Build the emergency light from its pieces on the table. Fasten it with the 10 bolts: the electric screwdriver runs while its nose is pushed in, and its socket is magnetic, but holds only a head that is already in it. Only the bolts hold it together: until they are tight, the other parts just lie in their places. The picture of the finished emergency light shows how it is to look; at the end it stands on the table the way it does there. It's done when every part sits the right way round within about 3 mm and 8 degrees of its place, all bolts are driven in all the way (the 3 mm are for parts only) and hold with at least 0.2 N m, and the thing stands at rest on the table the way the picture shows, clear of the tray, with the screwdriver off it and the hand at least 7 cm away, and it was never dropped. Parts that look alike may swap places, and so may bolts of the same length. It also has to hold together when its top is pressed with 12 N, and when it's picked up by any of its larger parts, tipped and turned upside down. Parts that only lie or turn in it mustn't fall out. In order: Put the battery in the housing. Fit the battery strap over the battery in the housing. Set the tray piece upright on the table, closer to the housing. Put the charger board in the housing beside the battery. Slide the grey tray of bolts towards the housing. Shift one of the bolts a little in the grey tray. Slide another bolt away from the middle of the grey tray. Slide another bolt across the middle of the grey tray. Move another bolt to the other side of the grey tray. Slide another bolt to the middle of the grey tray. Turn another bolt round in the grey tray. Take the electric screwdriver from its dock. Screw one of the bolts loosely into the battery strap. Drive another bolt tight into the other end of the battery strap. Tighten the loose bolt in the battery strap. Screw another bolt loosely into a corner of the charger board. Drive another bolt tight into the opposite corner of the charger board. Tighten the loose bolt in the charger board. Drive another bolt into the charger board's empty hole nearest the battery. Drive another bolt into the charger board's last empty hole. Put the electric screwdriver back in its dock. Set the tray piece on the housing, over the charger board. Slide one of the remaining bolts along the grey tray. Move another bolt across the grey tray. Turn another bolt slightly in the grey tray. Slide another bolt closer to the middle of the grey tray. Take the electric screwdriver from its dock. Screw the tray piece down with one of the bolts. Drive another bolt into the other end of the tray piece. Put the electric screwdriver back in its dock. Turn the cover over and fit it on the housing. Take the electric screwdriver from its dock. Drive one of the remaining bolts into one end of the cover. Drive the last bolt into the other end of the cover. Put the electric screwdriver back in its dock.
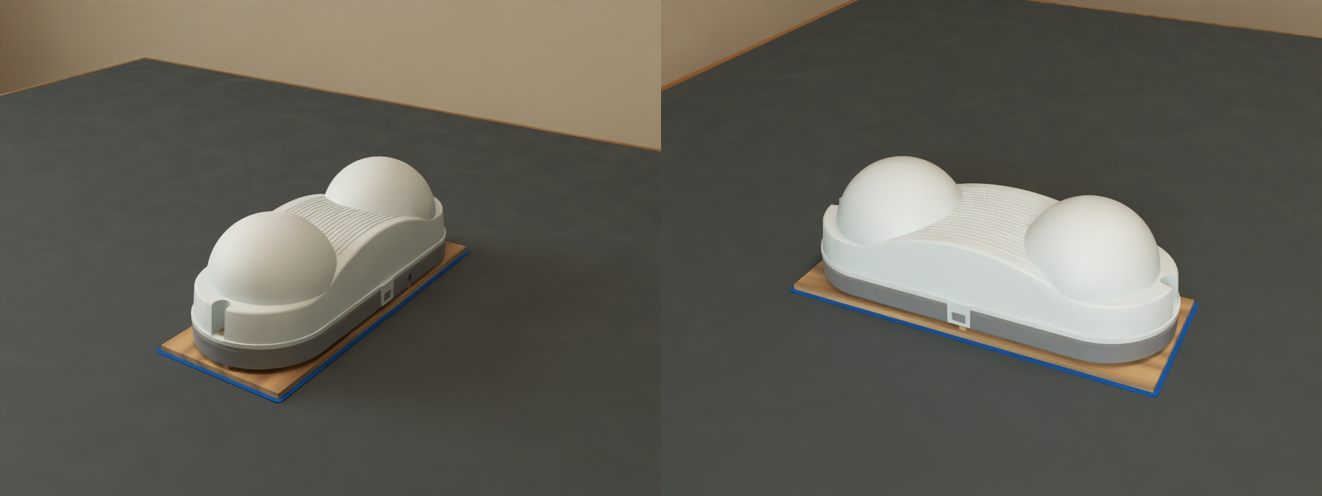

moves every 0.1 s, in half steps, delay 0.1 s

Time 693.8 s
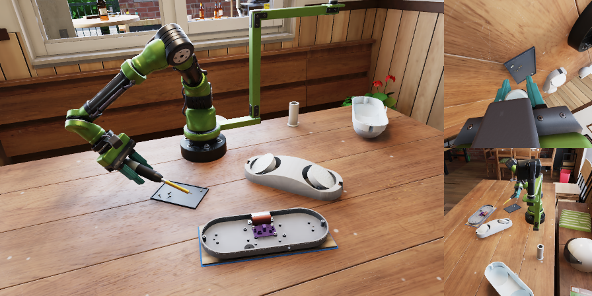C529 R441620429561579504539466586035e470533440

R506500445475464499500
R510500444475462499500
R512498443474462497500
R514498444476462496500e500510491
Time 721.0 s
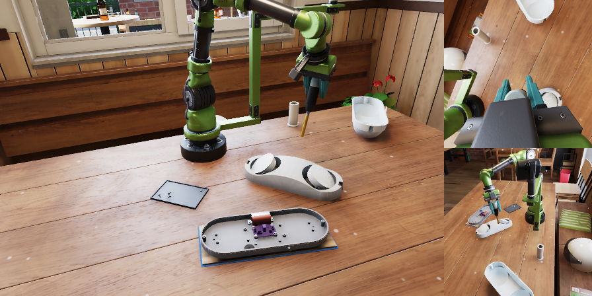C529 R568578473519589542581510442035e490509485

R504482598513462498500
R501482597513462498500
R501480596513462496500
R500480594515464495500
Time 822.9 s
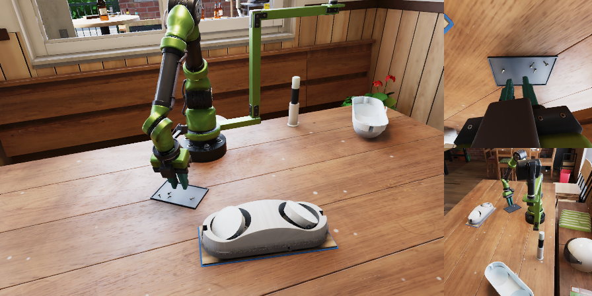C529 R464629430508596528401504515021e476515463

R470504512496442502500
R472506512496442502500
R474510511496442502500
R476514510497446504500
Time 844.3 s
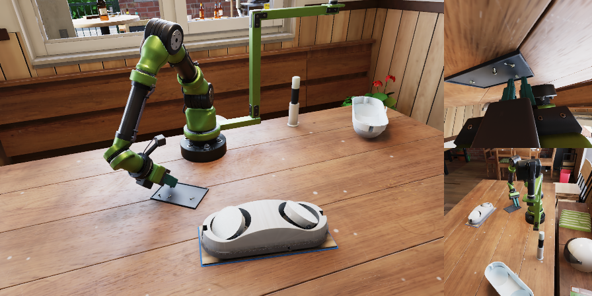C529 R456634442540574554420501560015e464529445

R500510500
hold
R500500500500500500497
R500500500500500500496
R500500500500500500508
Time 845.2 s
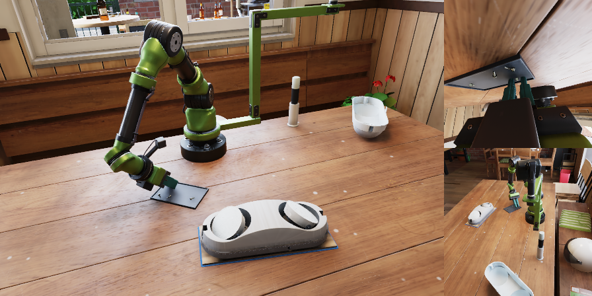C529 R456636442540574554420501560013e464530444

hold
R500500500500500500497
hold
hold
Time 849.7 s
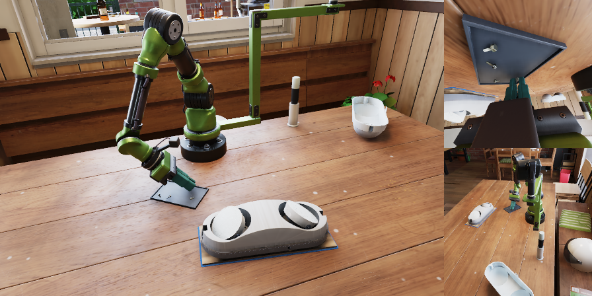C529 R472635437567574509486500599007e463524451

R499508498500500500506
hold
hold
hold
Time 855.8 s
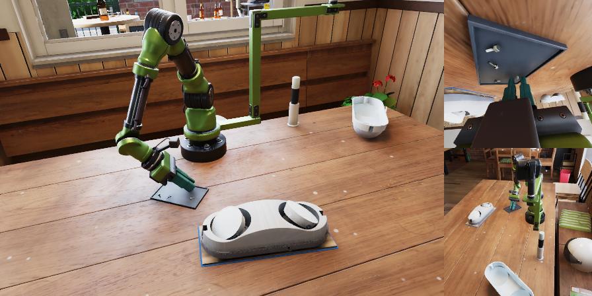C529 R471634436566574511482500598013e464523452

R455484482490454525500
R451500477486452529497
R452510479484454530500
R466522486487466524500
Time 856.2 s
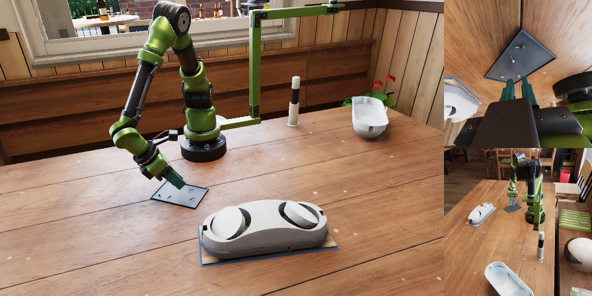C529 R463630433546586524452501588019e469520455

R482530491490480516500
R492520497495490507500
R497506499
hold
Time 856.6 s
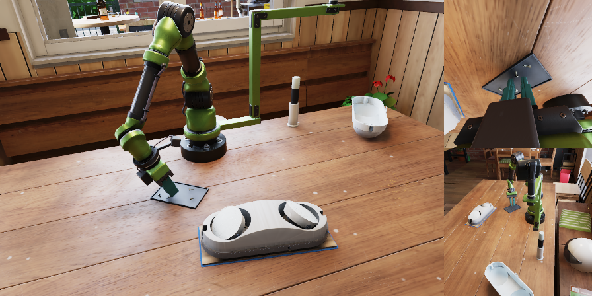C529 R458634430530592524437500578016e471520454

hold
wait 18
R500502500
R500506500
R500508500
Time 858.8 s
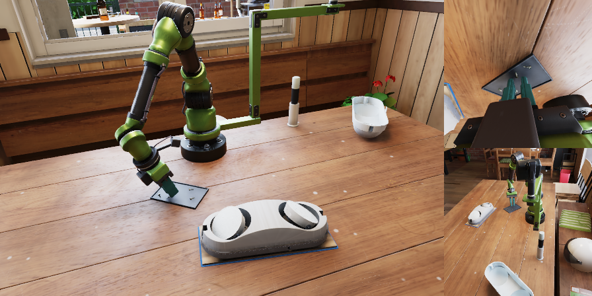C529 R458635430530592524437500578016e471520454

R501510502
R501510502
hold
hold
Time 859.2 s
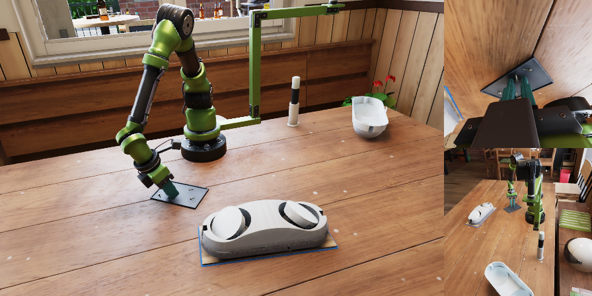C529 R458637431530592524437500578016e471521453

R500500500498500501497
hold
hold
R499500498500500500508
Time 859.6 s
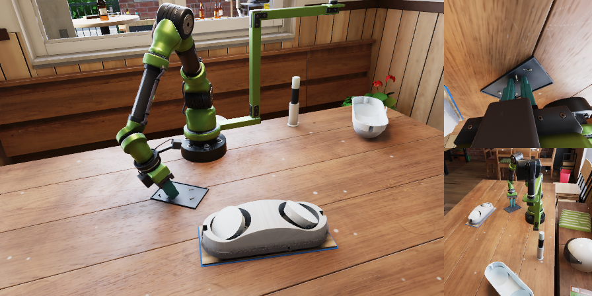C529 R458637431530593523437501578013e471521453

R499500498500500500497
R500500500
hold
hold
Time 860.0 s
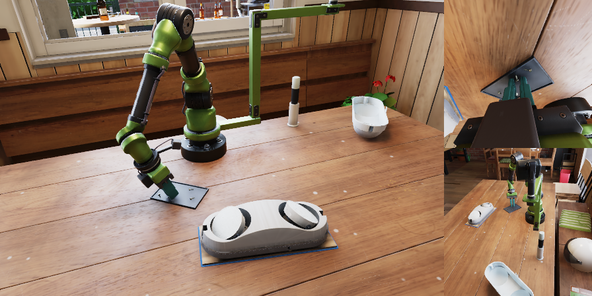C529 R458637431530593523437501578009e471521453

R500500500500500500497
hold
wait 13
R502494499500506500500
R501486497500516500500
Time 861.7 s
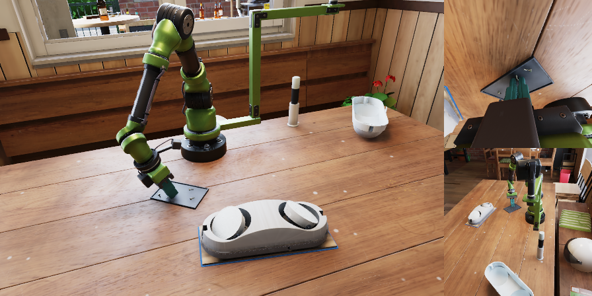C529 R458637431530593523437501578006e471521453

R501484497500528500500
R503488496498540501500
R503496496498548501500
R504502496500550500500
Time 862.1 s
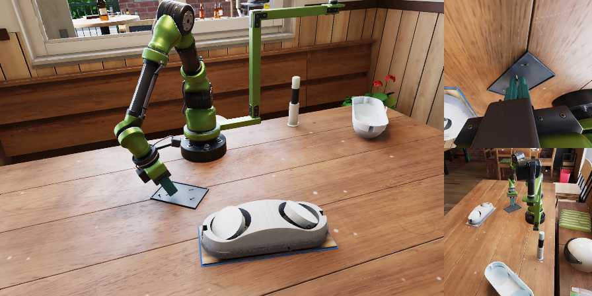C529 R458634430533593516454501589006e471519456

R502506495501542497500
R500512496501526497500
R500512500500514500500
hold
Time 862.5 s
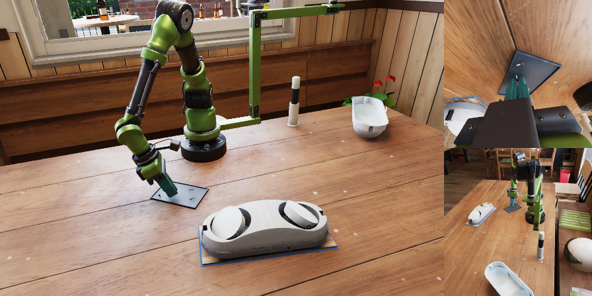C529 R458635429538592506483501599006e470519456

hold
hold
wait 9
R500504500
R500506500500500500506
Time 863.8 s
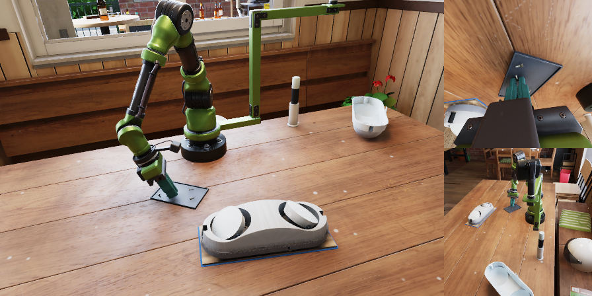C529 R459636429537593505485501599006e470519456

hold
hold
hold
hold
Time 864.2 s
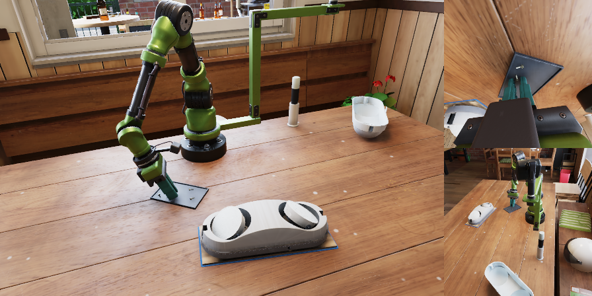C529 R459637429537593505485501599012e470519456

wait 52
R500490500502492499500
R496474502504478498500
R493472504505462497500
R490480503507448496500
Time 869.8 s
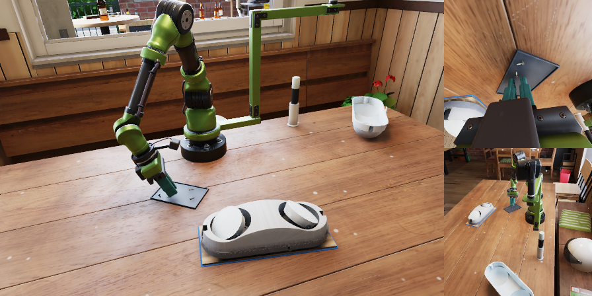C529 R458633429537592511474500596012e470519457

R488488504509442496500
R487492504509440496500
R487494506508440494500
R487494506511440495500
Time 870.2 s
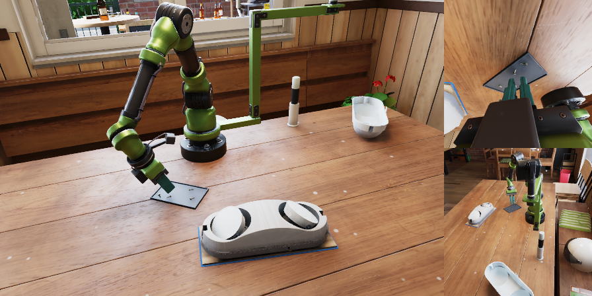C529 R455630430531590532434496575012e470521454

R485494505511440495500
R485496505511440495500
R485498505511440495500
R485500505512440496500
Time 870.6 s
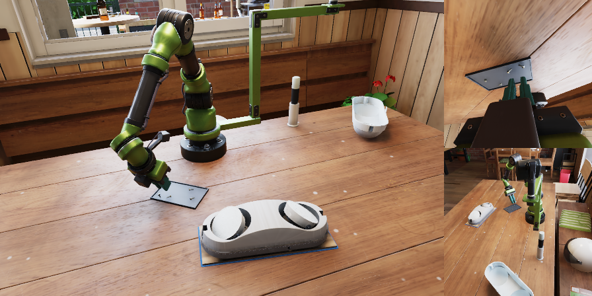C529 R452629431515585550407495538012e471524449

R485500505513440496500
R484500504513440496500
R485504505514442497500e525508488
R487506504514442497500
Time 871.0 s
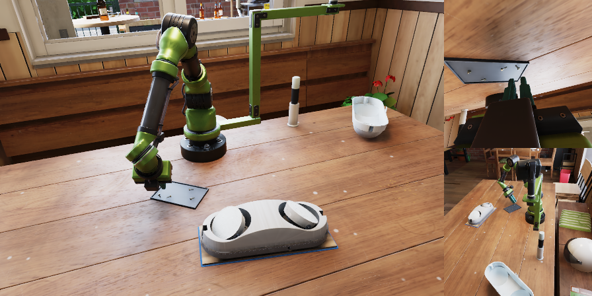C529 R448629432492580560400497492012e474526446

R490514503513448498500
R494524501511458499500
R496520502506472499500
hold
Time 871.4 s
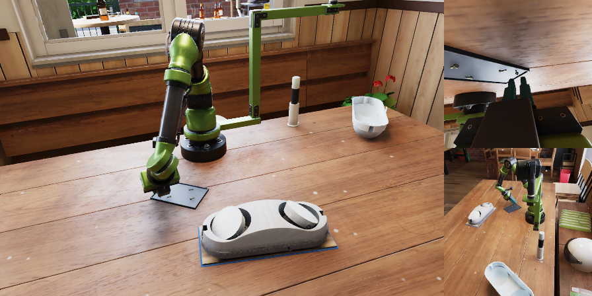C529 R447633433471574560410501457012e479528444

R500502500
hold
R500500500
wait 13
R500502500
R498506501
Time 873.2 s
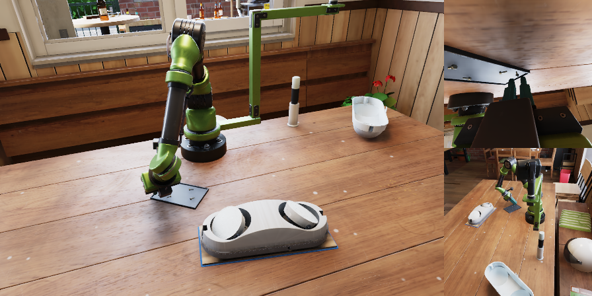C529 R446634433470574560411501455012e479529443

R498508501
R500510500
R500508500
R500504500
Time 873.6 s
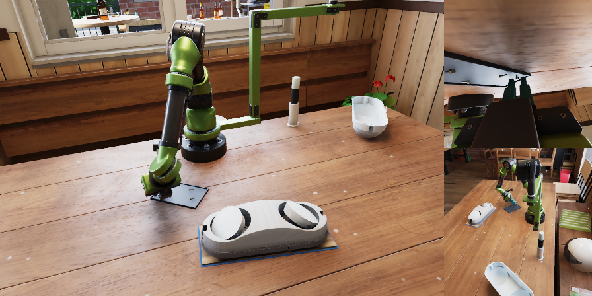C529 R446636433470574560411501455012e479530442

R500502500
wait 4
R500500500500500500497
hold
hold
R500500500500500500508
hold
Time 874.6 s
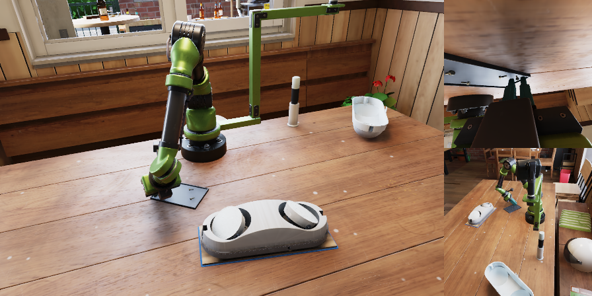C529 R446636433470574560411501455012e479530442

R500500500500500500497
hold
R500500500500500500497
hold
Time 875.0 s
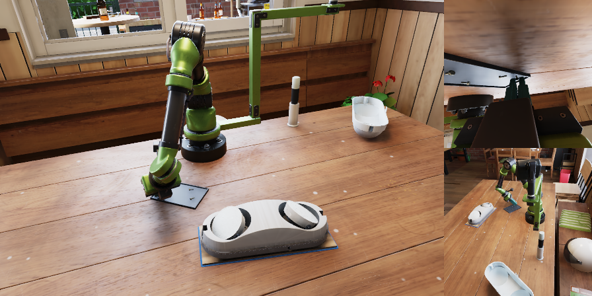C529 R446636433470574560411501455007e479530442

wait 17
R502496499500498500500
R509484496500494500500
R522478491500486500500
R539486485500470500500
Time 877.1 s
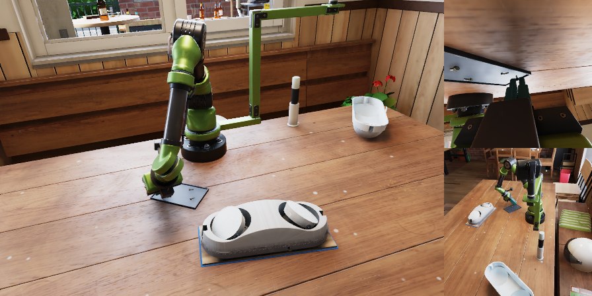C529 R448633433468574559412500452007e480529443

R548496480500460500500
R547500481500462500500
R538504486500470500500
R522510491501484502500
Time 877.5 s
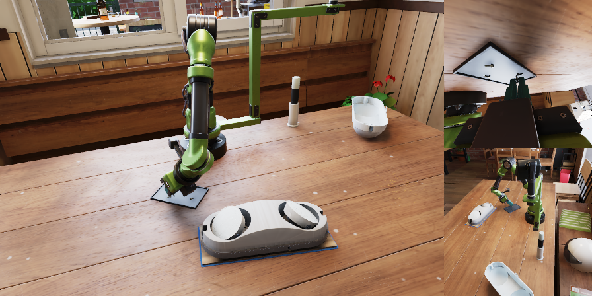C529 R457633429454574548428501430007e487527446

R511514495500494500500
R504510498
hold
hold
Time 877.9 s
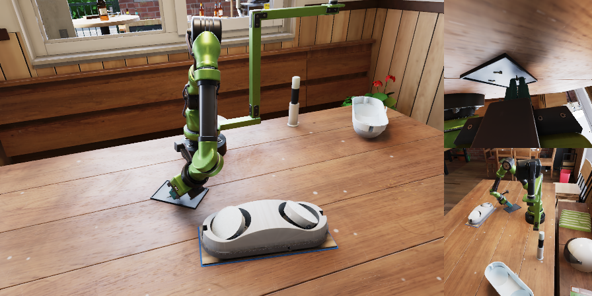C529 R460635428451574546432500427007e489528446

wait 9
R500504500
R500508500500500500506
hold
hold
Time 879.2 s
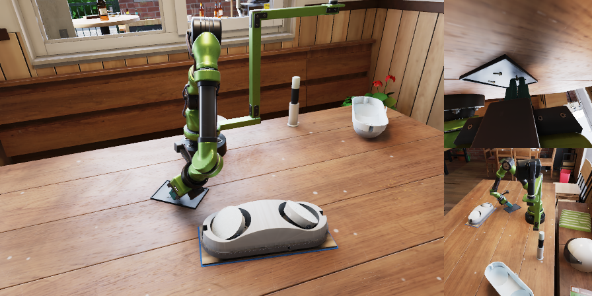C529 R460635428451574546432500427007e489528445

hold
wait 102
R500498500
R500492500
R500482500500500500540
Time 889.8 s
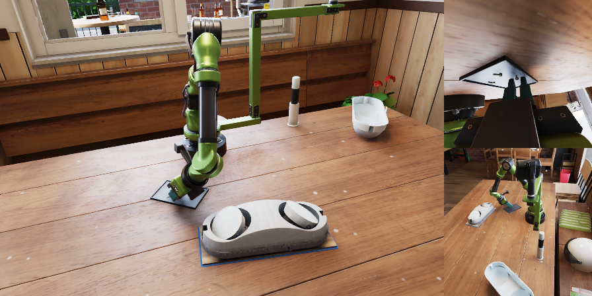C529 R460635428451574546432500427013e489528445

R504472503500498500540
R515466508502496499540
R540458518502492495540
R562452530503486487540
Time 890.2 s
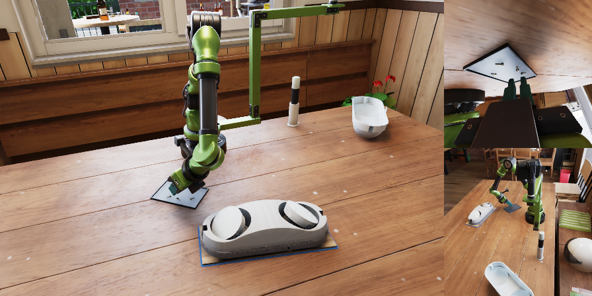C529 R460631429451574545433501426013e489525449

R577458538505476479538
R586468542507468474500
R589474545508462471500
R592478546510460471500
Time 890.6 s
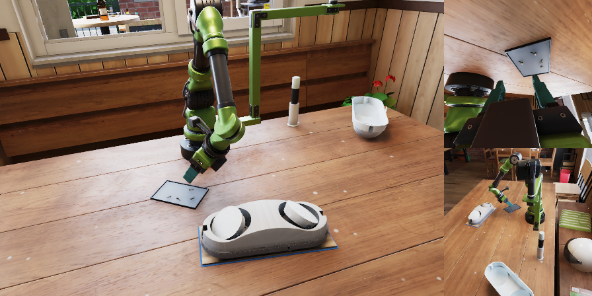C529 R475622435454579540445510417060e489516463

R592480546510460471500
R594480545511460472500
R593480543513460471500
R592482541513460471500
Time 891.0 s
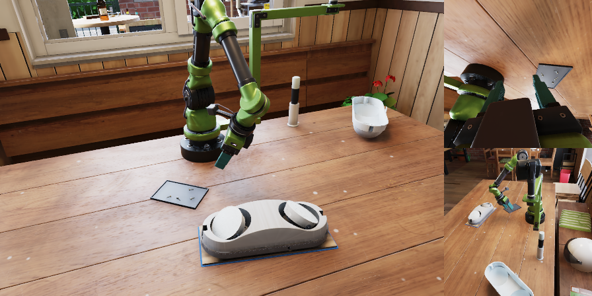C529 R497616447461587532481526405062e489511475

R592482541513460471500
R592482541513458471500
R593482543513458473500
R594480545513460473500
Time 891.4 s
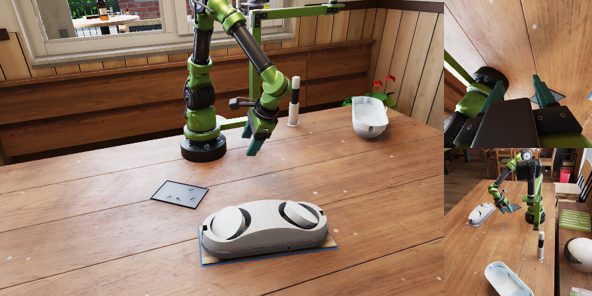C529 R518612456471591529518535408062e490510480

R589480549514460475500
R584478552514458475500
R580476558514458475500
R575474566516458474500
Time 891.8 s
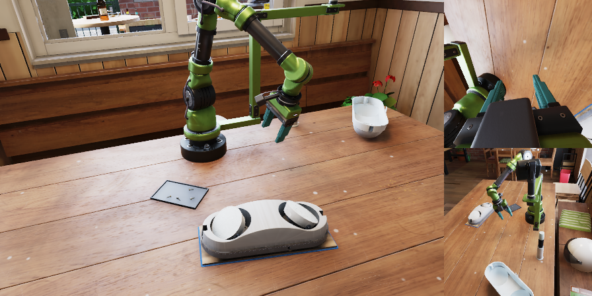C529 R537607467479593531553538424062e493511480

R564474575517458476500
R555474584515458477500
R547472590517460476500
R542472593518460478500
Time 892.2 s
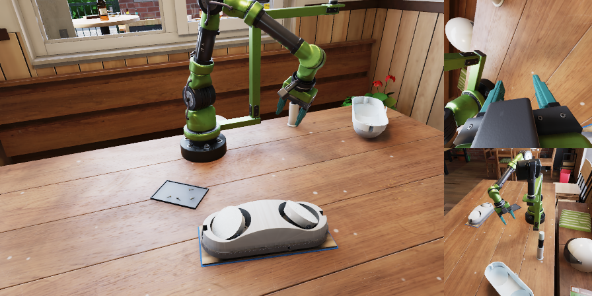C529 R552601484484592536580533450062e495511481

R537472593518458478500
R533472593518458478500
R533470593519458479500
R533472593519458479500
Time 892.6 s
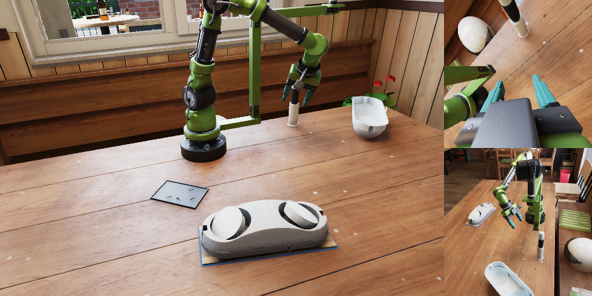C529 R560595505487589544596522483062e497511483

R533474593521460479500
R531476594520462481500
R529484595517466485500
R525496590514474488500
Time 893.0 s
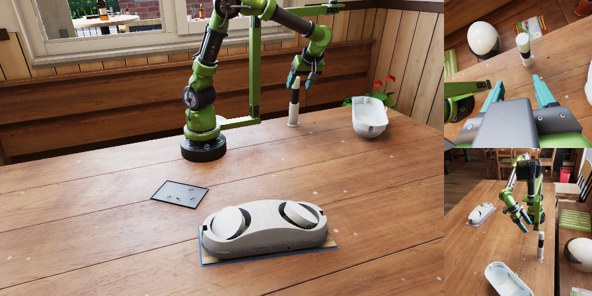C529 R567589526485584552598508516062e504514481

R515518580509486491500
R503536565504494496500
R494546547
R493546535e518508513
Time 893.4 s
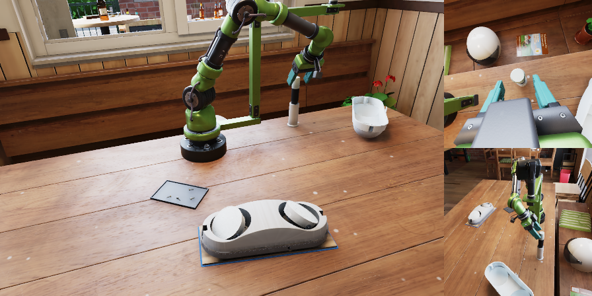C529 R570592544482581556595500530062e514518482

R493540526
R494530519
R496516509
R499504503
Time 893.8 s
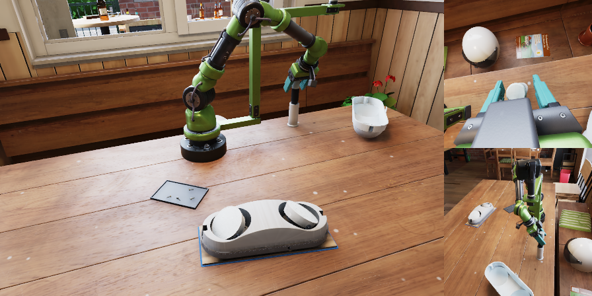C529 R569601550482581556595500530062e518520484

hold
R500500500
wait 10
R499504503
R497510508503500501500
R496512509505500502500
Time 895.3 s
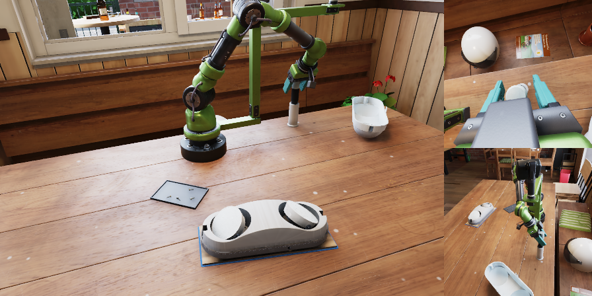C529 R568602551483581556595500530062e518520484

R496512509
R498508505503500501500
hold
hold
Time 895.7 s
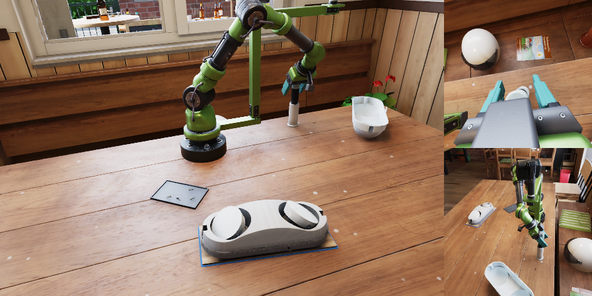C529 R568604552482579558595500530062e520521483

R500500500500500500460
R500500500500500500460
R500500500500500500460
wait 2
R500500500500500500460
